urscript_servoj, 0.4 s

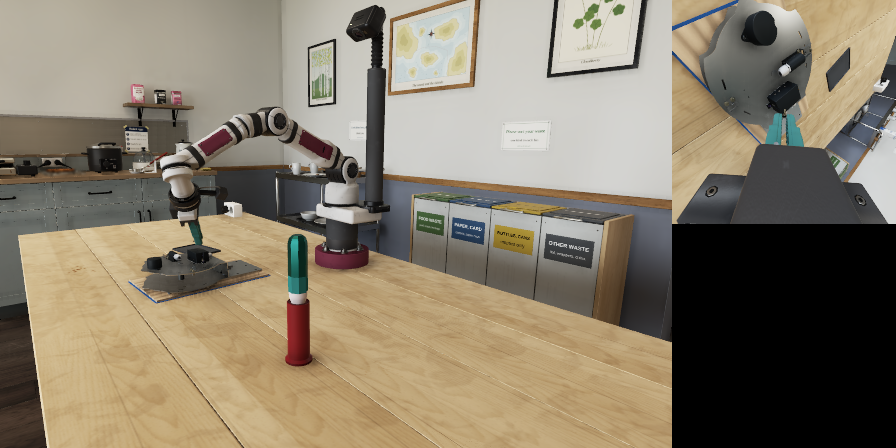R joints -10 58 61 -64 110 8, 440 -39 129, -34 -54 -77, -33 -70 64, 6. Camera 809 1027 377, -60 -78 -19, -80 61 1
servoj([-0.1747, 1.0120, 1.0568, -1.1150, 1.9205, 0.1466])
rq_move(236)

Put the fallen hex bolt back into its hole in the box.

servoj([-0.2643, 1.0721, 1.0824, -1.3362, 1.9980, -0.2816])
rq_move(245)
